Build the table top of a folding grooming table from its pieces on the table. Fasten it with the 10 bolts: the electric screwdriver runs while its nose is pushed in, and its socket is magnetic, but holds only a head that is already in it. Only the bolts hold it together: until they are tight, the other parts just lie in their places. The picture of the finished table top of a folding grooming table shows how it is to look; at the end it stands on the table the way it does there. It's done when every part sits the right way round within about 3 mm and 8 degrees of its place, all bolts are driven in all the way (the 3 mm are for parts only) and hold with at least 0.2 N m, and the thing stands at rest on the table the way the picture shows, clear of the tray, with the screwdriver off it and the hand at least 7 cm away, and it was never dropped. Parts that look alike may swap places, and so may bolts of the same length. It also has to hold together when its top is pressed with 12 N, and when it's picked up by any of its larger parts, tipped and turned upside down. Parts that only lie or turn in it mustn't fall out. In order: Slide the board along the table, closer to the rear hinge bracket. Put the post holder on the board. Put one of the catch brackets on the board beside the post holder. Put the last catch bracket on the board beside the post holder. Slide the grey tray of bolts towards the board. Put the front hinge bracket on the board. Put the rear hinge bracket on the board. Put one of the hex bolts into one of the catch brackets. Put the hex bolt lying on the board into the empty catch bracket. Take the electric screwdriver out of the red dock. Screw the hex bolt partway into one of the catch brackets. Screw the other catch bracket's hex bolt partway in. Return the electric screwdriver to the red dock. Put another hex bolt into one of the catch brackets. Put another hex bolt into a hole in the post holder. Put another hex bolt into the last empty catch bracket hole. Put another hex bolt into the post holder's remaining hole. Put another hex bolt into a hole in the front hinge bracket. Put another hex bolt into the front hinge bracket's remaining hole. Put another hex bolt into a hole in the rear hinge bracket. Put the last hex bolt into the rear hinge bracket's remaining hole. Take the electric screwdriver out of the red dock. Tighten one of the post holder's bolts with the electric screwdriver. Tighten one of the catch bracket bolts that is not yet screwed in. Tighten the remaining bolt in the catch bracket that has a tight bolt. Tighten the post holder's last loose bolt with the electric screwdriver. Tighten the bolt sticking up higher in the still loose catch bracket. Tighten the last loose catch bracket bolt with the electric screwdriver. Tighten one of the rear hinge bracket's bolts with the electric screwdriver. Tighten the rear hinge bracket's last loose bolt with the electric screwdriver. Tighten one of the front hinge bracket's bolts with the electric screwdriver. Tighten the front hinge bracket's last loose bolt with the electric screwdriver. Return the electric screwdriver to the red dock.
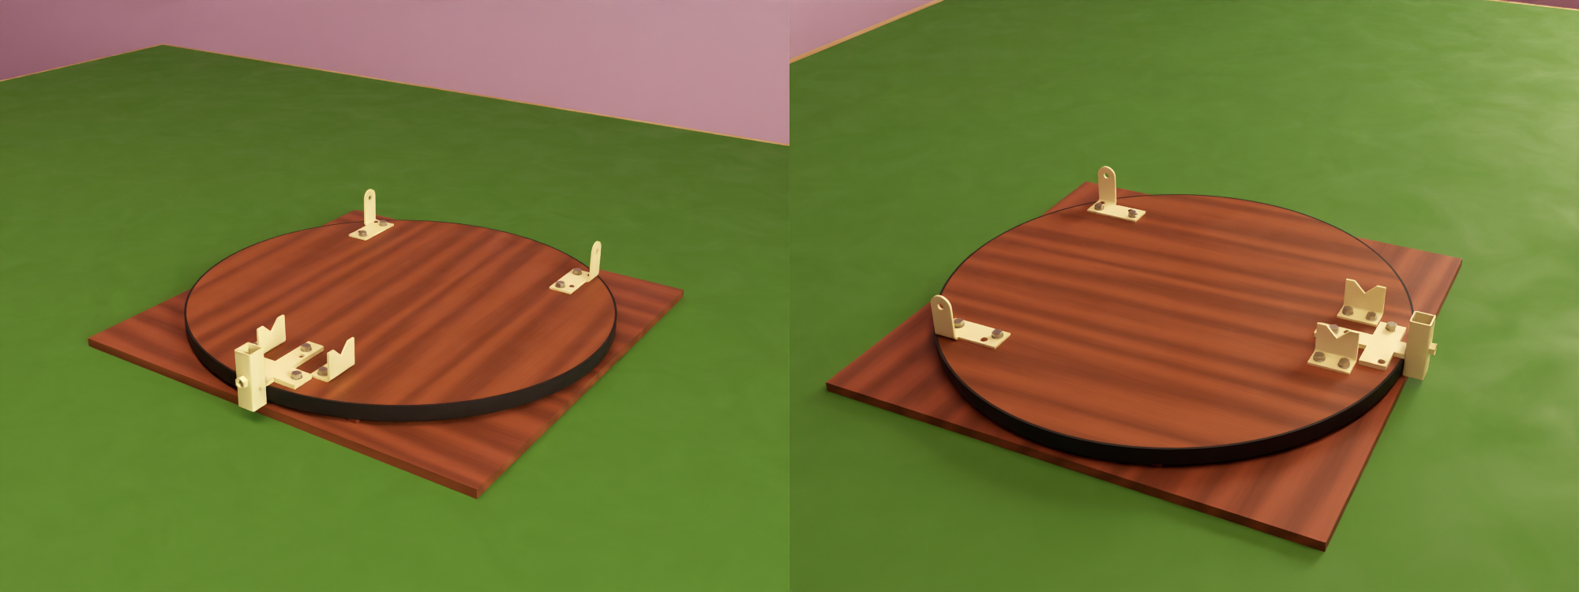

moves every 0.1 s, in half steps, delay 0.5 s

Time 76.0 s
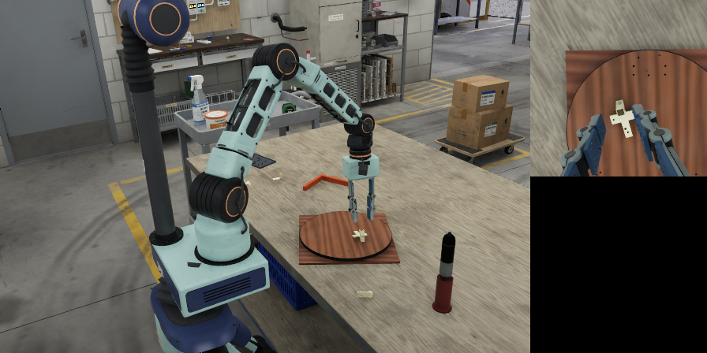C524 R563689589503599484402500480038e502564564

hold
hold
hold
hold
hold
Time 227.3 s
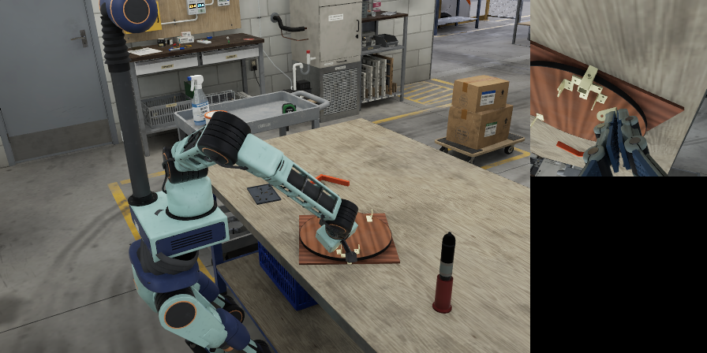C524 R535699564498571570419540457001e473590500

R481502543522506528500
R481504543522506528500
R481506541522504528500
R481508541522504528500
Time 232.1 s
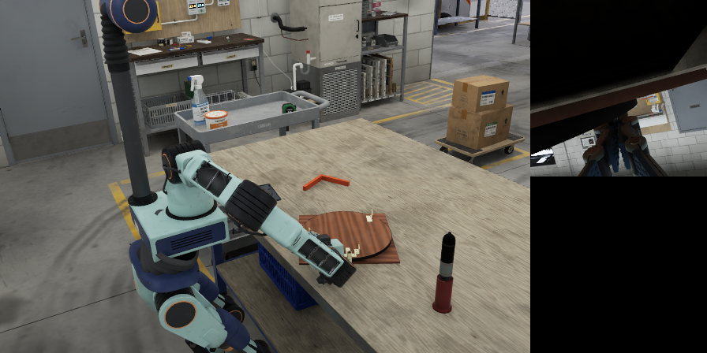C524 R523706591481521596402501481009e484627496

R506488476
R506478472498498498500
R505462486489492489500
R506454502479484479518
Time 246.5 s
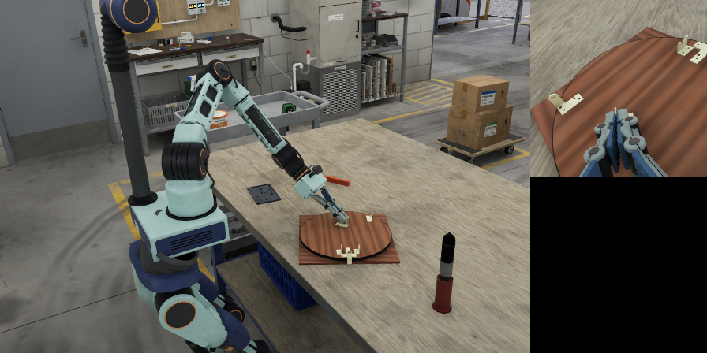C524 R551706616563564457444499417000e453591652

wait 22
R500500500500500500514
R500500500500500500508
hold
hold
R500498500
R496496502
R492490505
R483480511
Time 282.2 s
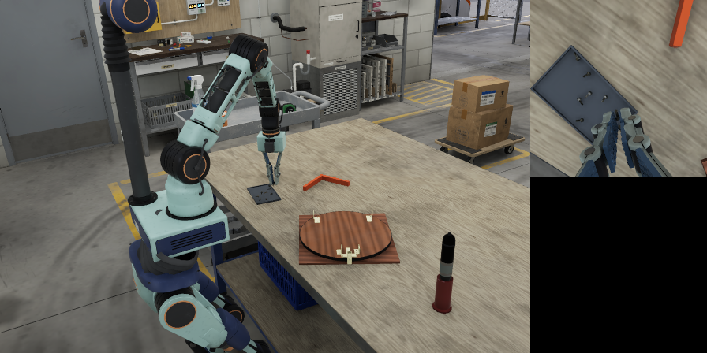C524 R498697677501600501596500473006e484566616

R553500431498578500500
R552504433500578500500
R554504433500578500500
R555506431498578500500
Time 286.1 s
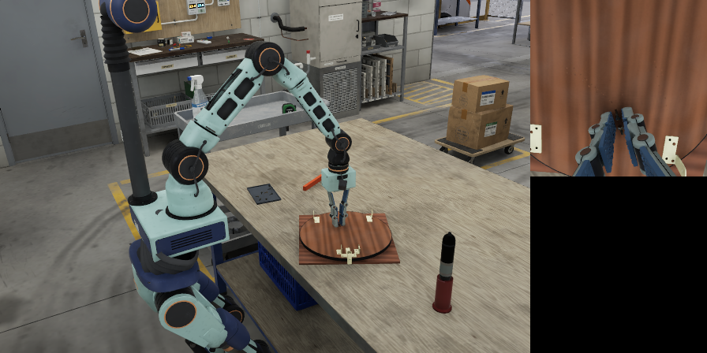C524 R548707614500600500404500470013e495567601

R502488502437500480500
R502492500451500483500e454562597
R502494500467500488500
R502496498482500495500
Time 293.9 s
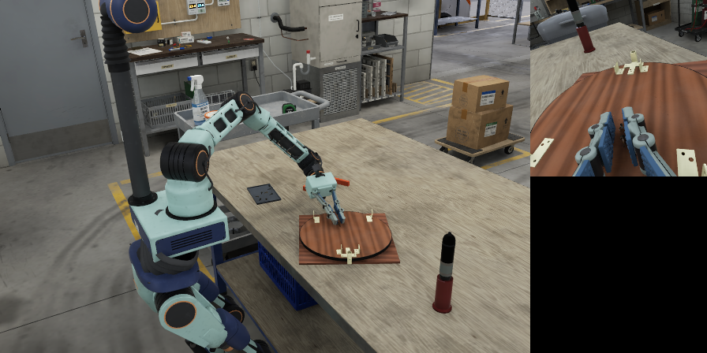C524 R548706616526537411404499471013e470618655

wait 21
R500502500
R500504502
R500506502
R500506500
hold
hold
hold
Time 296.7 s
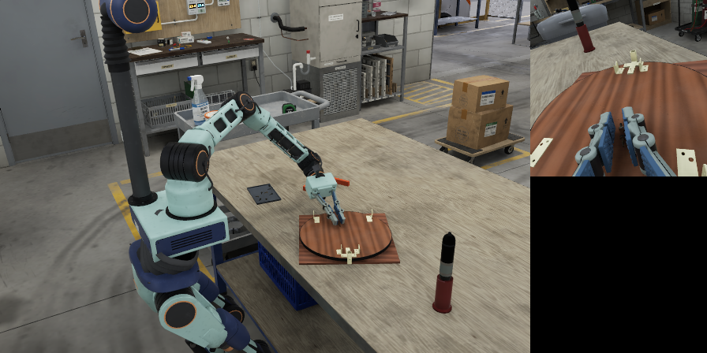C524 R548707615526537411404499471013e470618655

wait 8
R500500500500500500486
hold
hold
hold
hold
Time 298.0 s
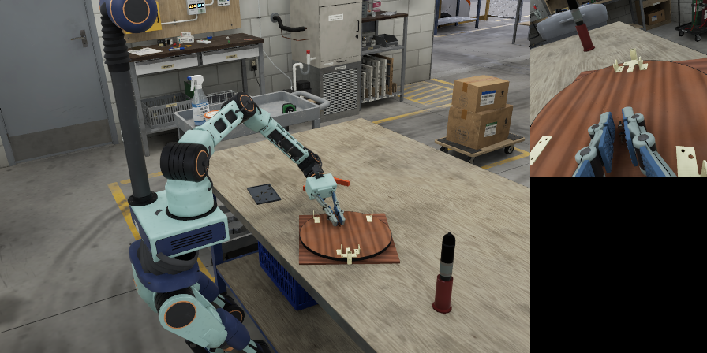C524 R547708616526537411404499471014e470619656

hold
hold
hold
hold
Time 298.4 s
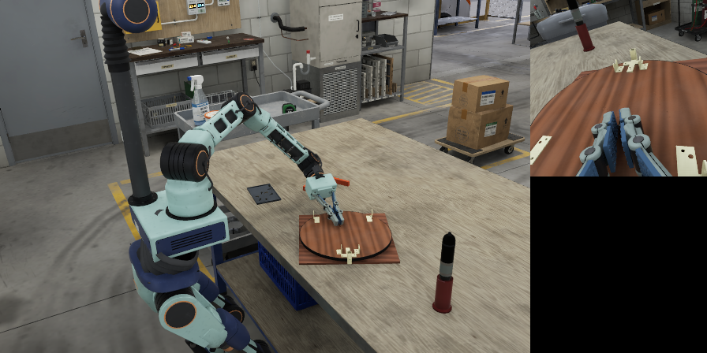C524 R547708616526537411404499471006e470619656

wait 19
R500498498502500498500
R500490494506502494500
R501482486515506489500
R500480470532516476500
R501482454546524465500
R503484448555532459500
R504486446557538460500
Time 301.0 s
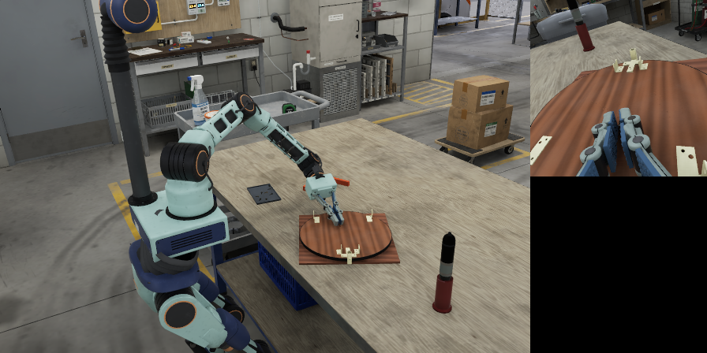C524 R548708615527537411404499471006e470619656

R504490444556542466500
R504492442556544468500e517418449
R504492442556548470500e519430449
R504492444554552473500
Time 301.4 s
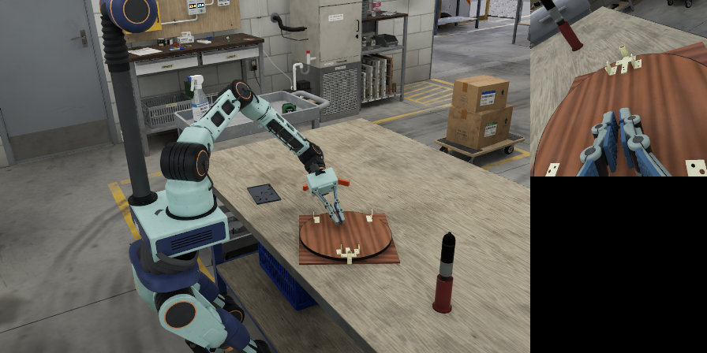C524 R548704609525552418404521484006e468606653

R504492442553556479500
R504494442551554485500
R504494440551558489500
R504494440551560493500
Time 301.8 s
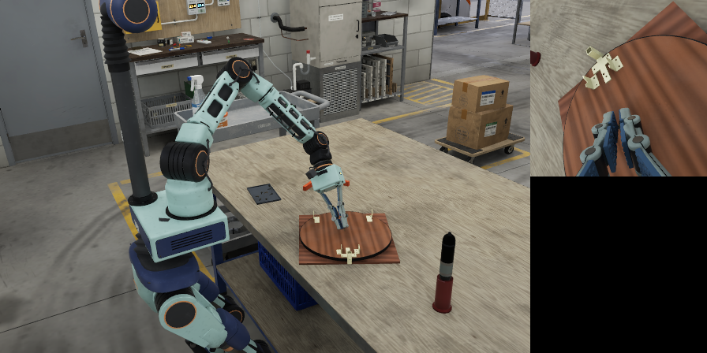C524 R549702598521576439415545527006e471586644

R506494444546556497500
R505496452542550501500
R504498464532538502500
R501498478520524501500
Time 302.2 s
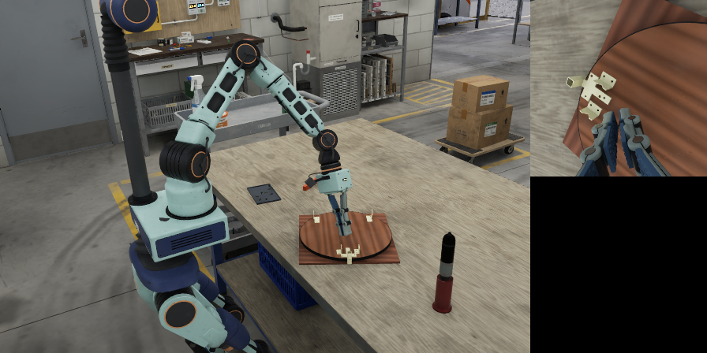C524 R550700585516592465443537573006e480571625

R501500490508512501500
R500500498
hold
hold
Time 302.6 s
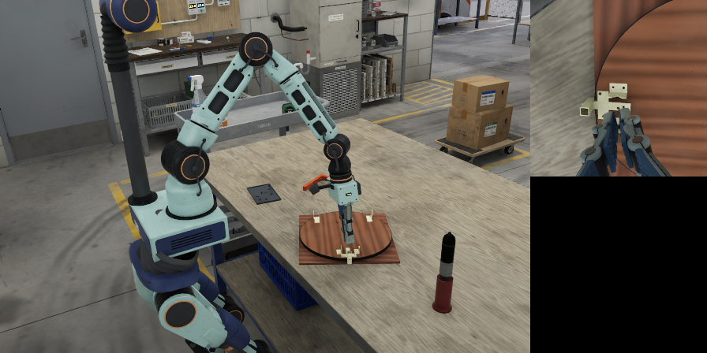C524 R551699574510599493481509598005e490562598

hold
hold
hold
hold
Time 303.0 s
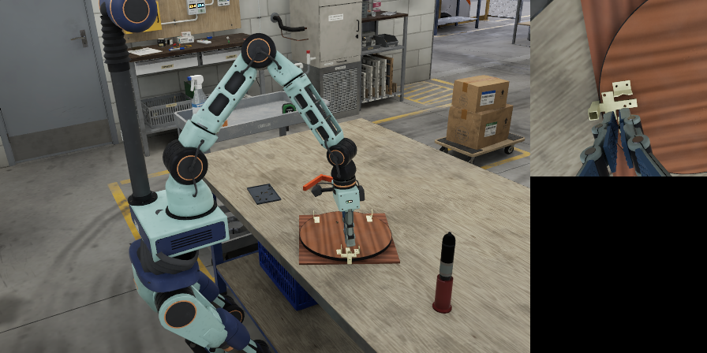C524 R551699570509600501493499600006e492561592

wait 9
R502502500
R506506500
R510512501
R512518501
R512520501
R508520501
R504518500
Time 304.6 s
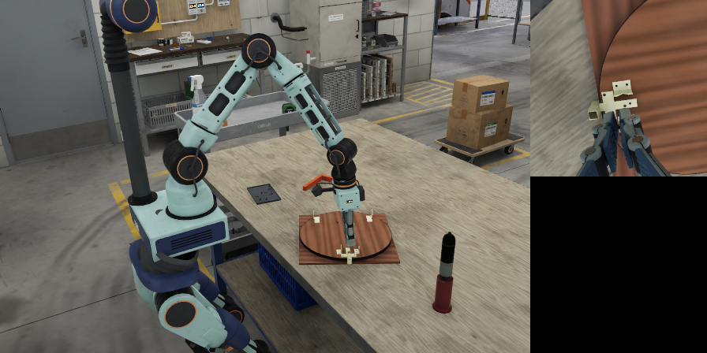C524 R552699571509600501492500600006e492562592

R502512500
R500506500
R500504500
hold
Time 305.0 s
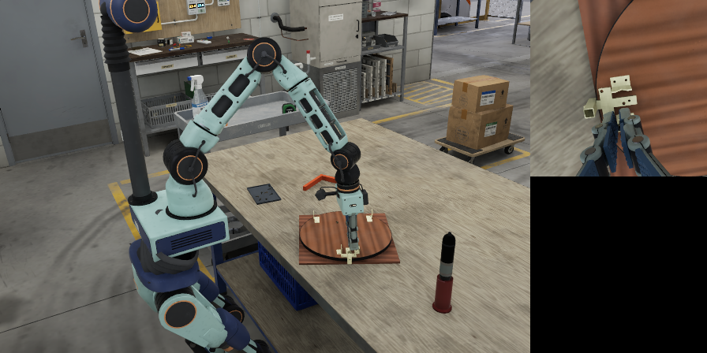C524 R554703571508600501492500600006e496564592

R500502498
hold
hold
hold
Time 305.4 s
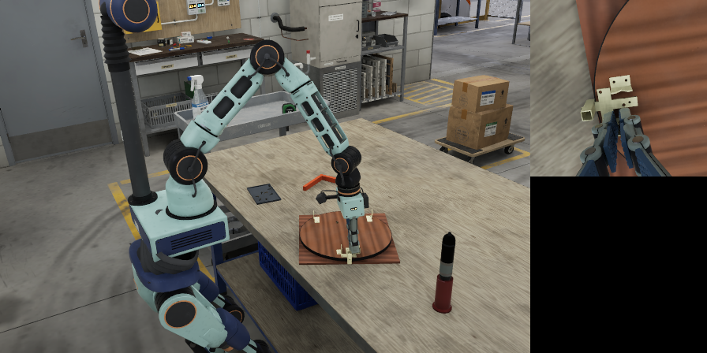C524 R554705571509600501492500600006e497566592

hold
hold
hold
hold
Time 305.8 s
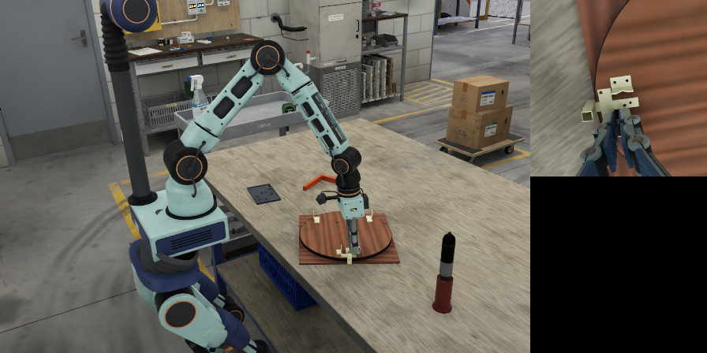C524 R554706570509600501492500600006e498566592

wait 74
R500502500
R500504502
hold
R500500500500500500514
R500500500500500500507
hold
hold
R500498500
R500496500
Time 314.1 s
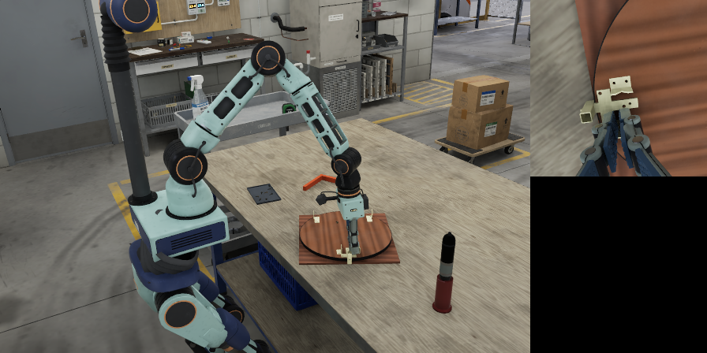C524 R554706571509600501492500600006e498567592

R498488500500498500500
R496476502500494500500
R494472506498480500504
R493480518496452502500
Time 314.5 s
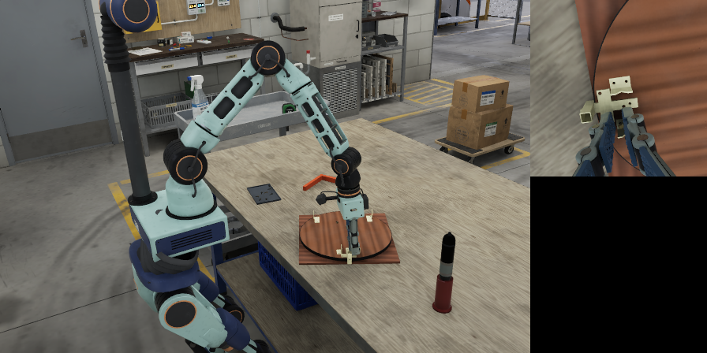C524 R554706571509600501492500600013e498566592

R494492526494430502500
R498496528494422502497
R496498528494420502500
R496498526494420502500
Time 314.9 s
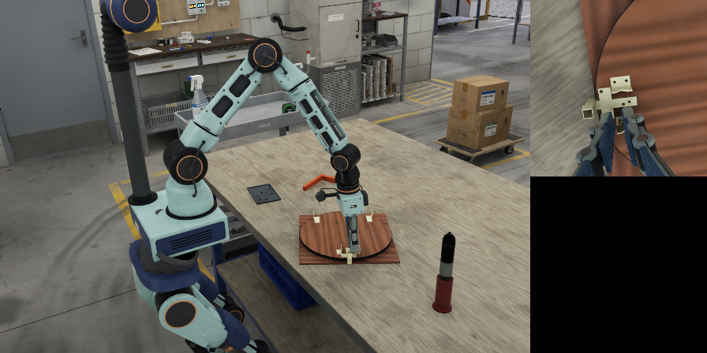C524 R554702571509600501489500599013e496565592

R496498528494420502500
R498498528494422500500
R498498528496420500500e497496480
R496498526496420502500
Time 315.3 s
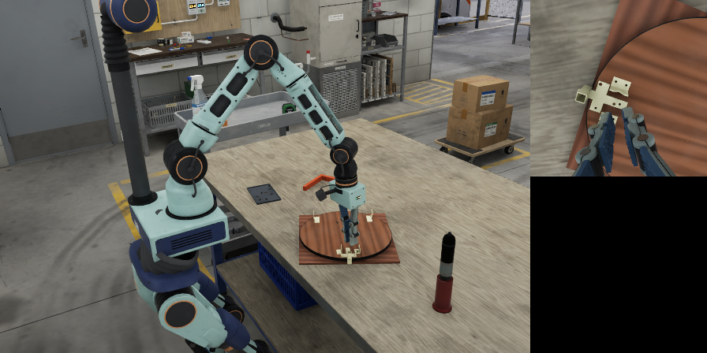C524 R553701577507600501441504581014e493562591

R496498526496422502500
R496500528496424502500
R498500526496422502500
R498500526496420502500
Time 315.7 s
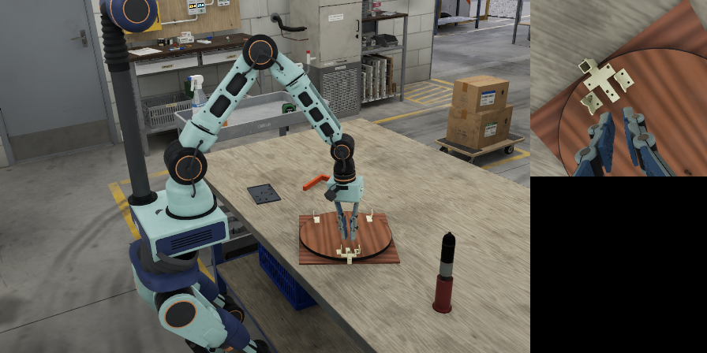C524 R551700583507600500406506533014e492561589

R496498528496420502500
R496498528496422502500
R498498526496422500500
R496500526498420502500e505502478
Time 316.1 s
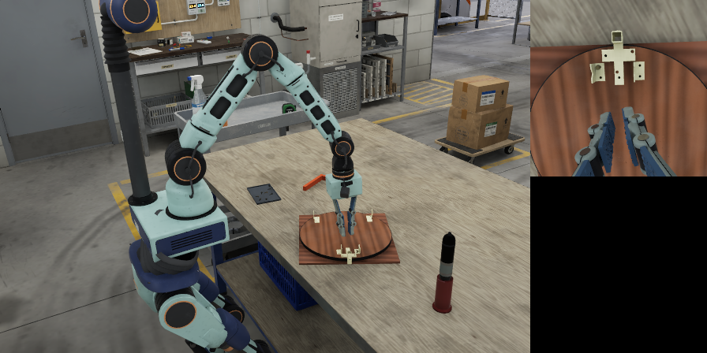C524 R550700588505600500403505475014e492560586

R496498528498420502500
R498498528498422502500
R496498528498422502500
R496500526498422502500
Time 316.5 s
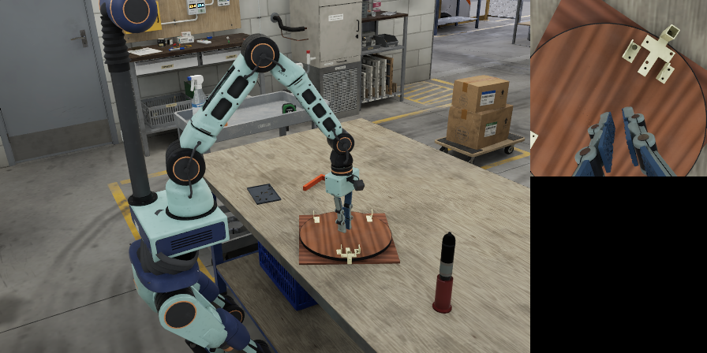C524 R549700594504600499434502425014e493560584

R496500528498422500500
R496498528498422500500
R496498528498420502500
R498498526498422502500
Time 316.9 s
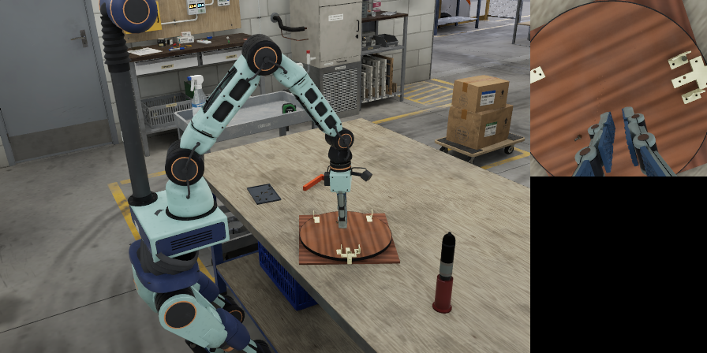C524 R549699600504600499488500401014e494561581

R498498528500420502500e515510479
R496498526500420502500
R496500526500422502500
R496500528498422502500
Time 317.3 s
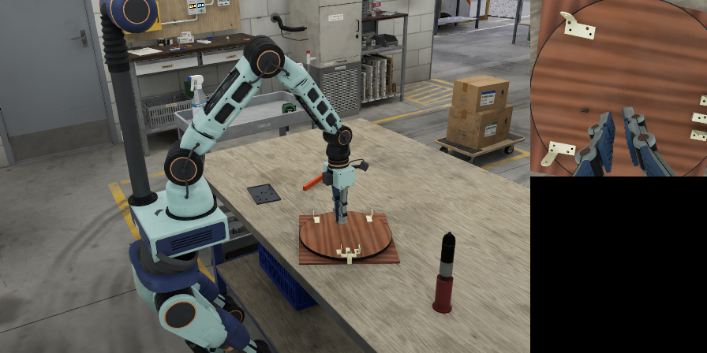C524 R548699605503600500546498411014e495562578

R498500526498422500500
R496498526500424500500
R496498524500434502500
R499498516500452502500
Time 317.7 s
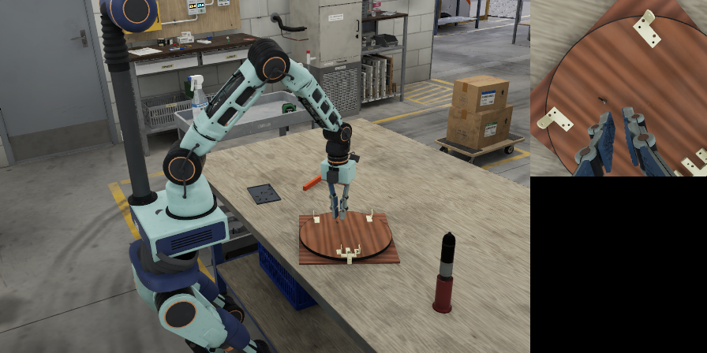C524 R548699610502600500588498453014e498564574

R499500510502470500500
R498502502500488500500
R498500500500498500500
hold
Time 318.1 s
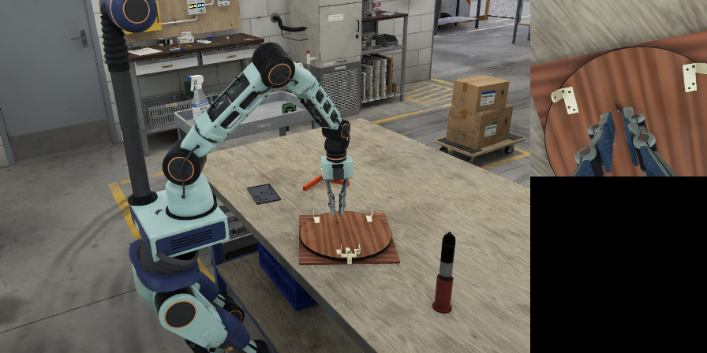C524 R547698616501600500600499508014e501567572

R500500500
hold
hold
hold
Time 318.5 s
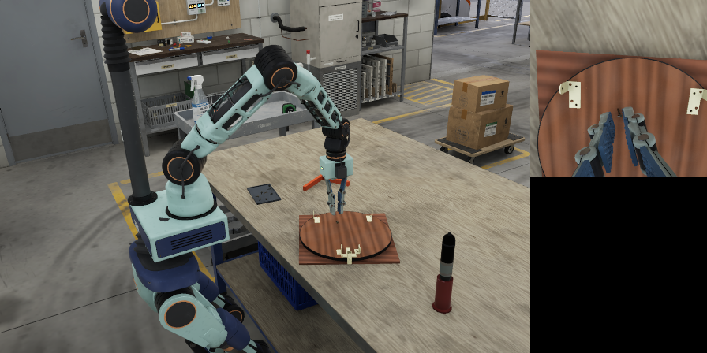C524 R547698618501600500596499527014e502568571

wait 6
R500502500500500500503
R500510500
R500520498e510514497
R500530498500498500496
R500536498
R500530500
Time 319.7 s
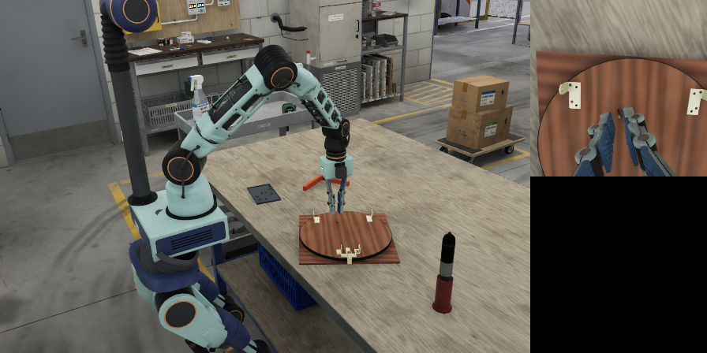C524 R547698618501600500596499526014e502568571

R500520500
R500510502
R500506502
R500502500
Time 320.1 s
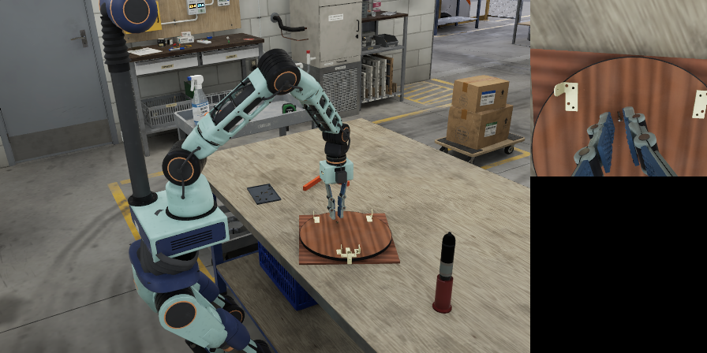C524 R547703618500600500596500527012e504571571

hold
R500502500500500500487
hold
hold
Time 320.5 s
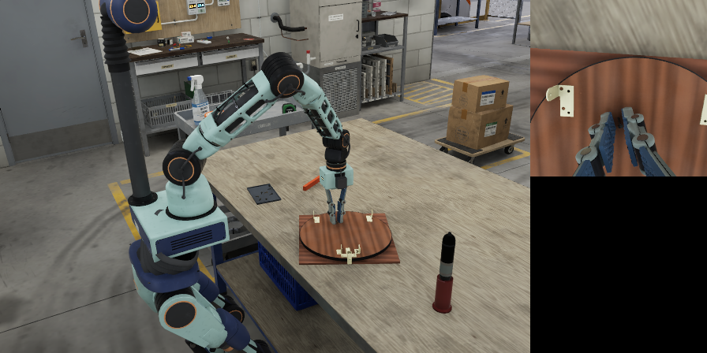C524 R547707618500600500596500527013e507573572

hold
hold
hold
hold
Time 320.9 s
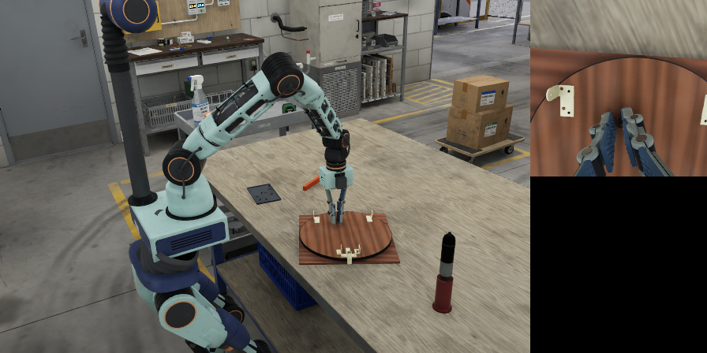C524 R547707618500600500596500527006e507573572

hold
hold
hold
hold
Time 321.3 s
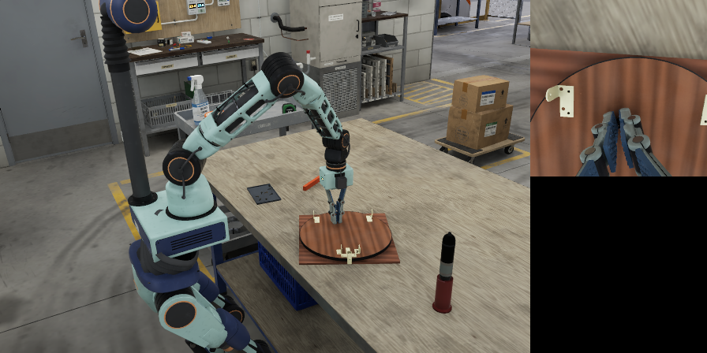C524 R547707618500600500596499527006e507573572

hold
hold
hold
hold
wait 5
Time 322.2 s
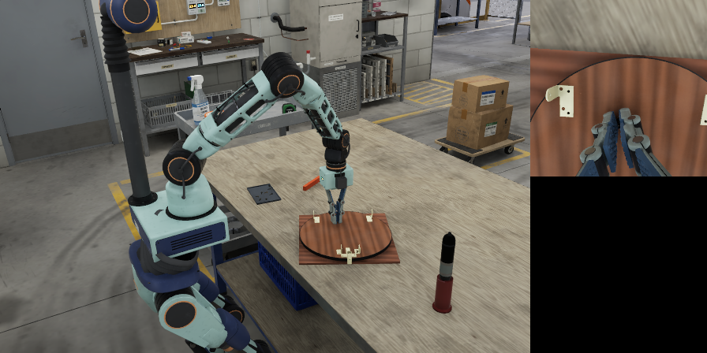C524 R547707618500600500596499527006e507573572

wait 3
R500496500500506500500
R500488498500514500500
R500484496500534500500
R500488494500554500500
R502492494500568500500
R502492496500572500500
R502492496500574500500
R502494494500574500500
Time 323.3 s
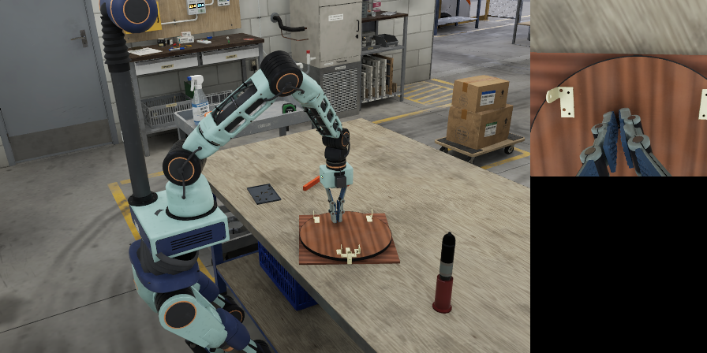C524 R547706618501600500598499519006e506572572

R502496494500576500500
R502496494500576500500
R500496494500576500500
R500498494500576500500e493494516
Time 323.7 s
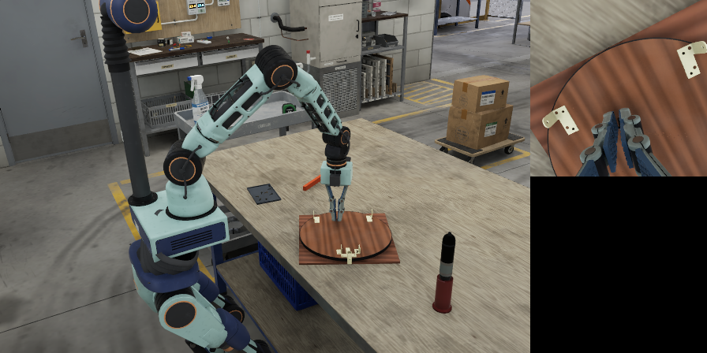C524 R547704616501600500595499469006e503569576

R500498494500574500500
R503498492500576500500
R502498494500576500500
R502498494500574500500
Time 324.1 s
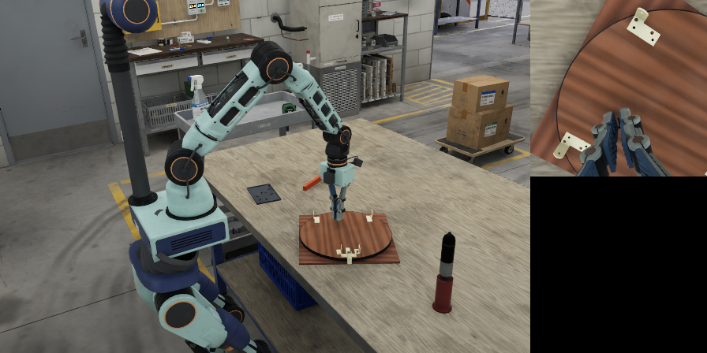C524 R547703615501600500563499423006e500566581

R502498494500576500500
R500498494500576500500
R500498494500574500500
R500498494500576500500
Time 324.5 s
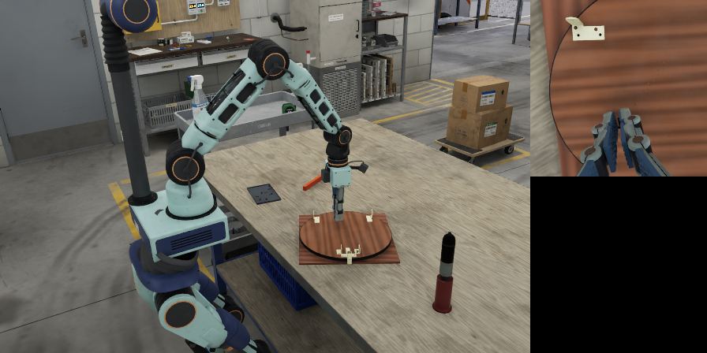C524 R547702614501600500511500401006e498565585

R502500494500576500500
R502502494500574500500
R502508494498568500500
R500514494498562500500
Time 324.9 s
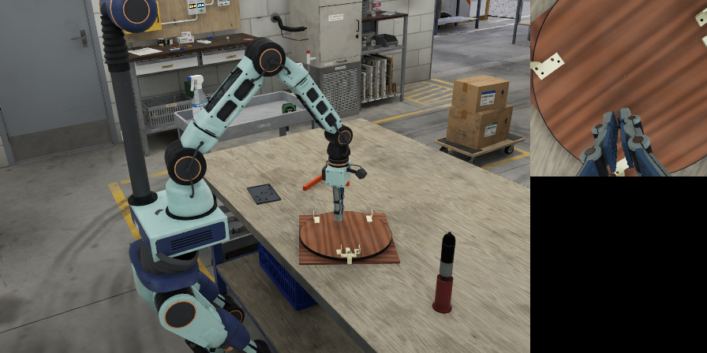C524 R548702613500600500456500410006e496564590

R500520496500540500500
R500524498500516500500
R500520498
R500510500
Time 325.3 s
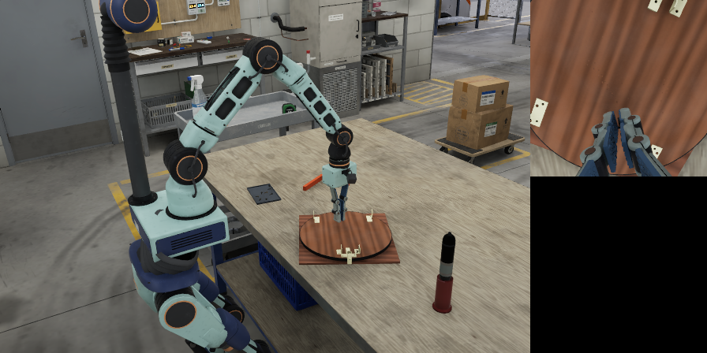C524 R548702612500600500415500448006e494564595

R500504500
R500500500500500500515
R500500500500500500508
hold
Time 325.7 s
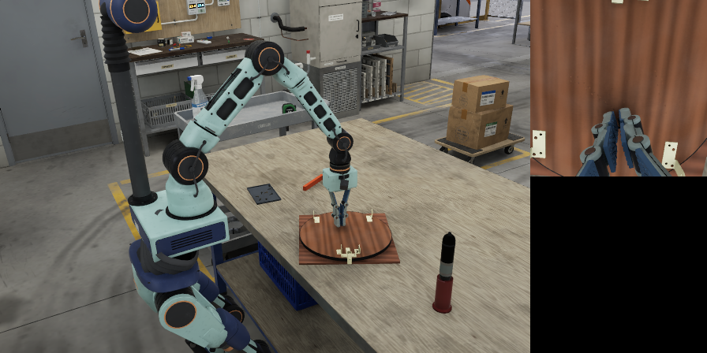C524 R548706612500600499405499470006e495567599

hold
hold
hold
hold
R500496500498500500500
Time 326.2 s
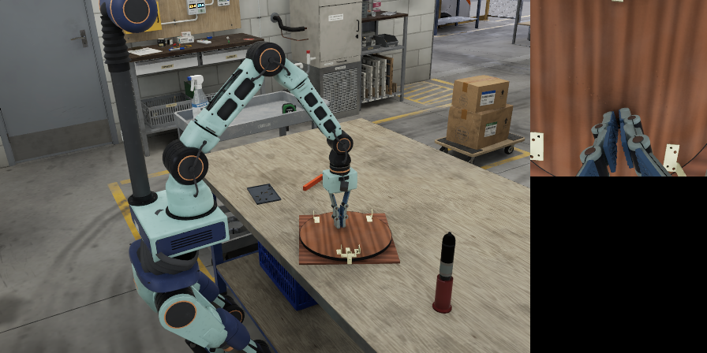C524 R548707612500600499405500470006e496567599

R500492502492500497500
R498488504472500492500e472502556
R495486510449502487500e455516601
R495486512437502482500
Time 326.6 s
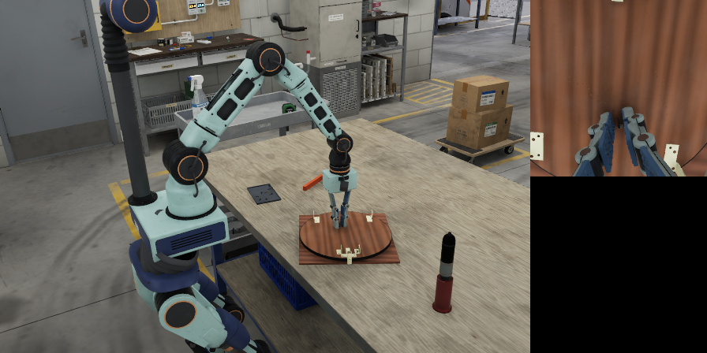C524 R548707612500600499405499470014e496567599

R499488510437500480500
R501490508449500483500
R502494506463500486500
R500498502478500493500
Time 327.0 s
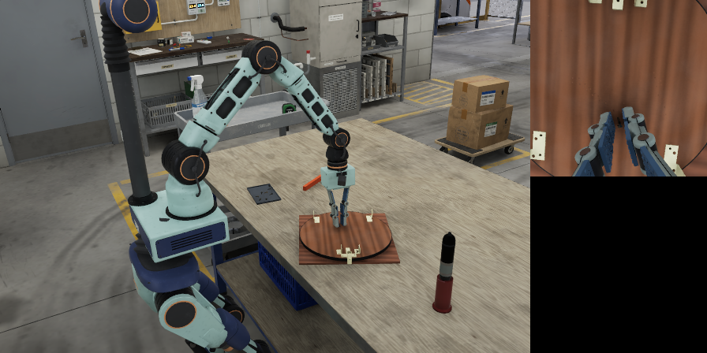C524 R548705612503599486405499470014e493567604

R500500500492500497500
R500500500
hold
hold
